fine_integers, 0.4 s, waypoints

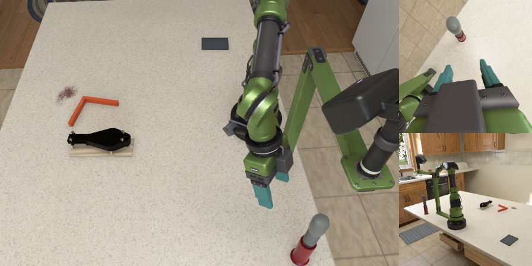R 64 401 257, -25 20 -95, 63 78 0, 66. Camera 249 765 891, -5 -64 -77, -100 8 0
6390,40102,25725,-9407,-26727,-1495,6574

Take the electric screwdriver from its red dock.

-1718,45088,24908,-4214,-27698,-801,6574
